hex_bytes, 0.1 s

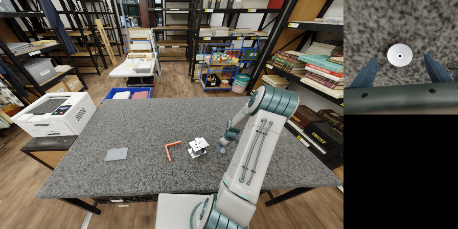R 368 720 462, 0 100 0, -86 0 -51, 80. Base. Camera 765, 0 66 75, 100 0 0

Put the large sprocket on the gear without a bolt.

8037FC80380080080046C800800800
